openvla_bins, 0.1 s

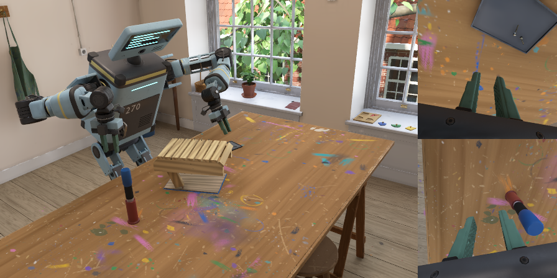R -375 39 1426, 6 91 40, 97 5 -25, 35. L 95 -42 1920, 42 89 19, 60 -43 67, 22. Base. Camera 868, -6 -91 -40

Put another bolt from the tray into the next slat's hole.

128 128 128 128 128 128 81 129 131 132 139 121 135 51 128 128 128
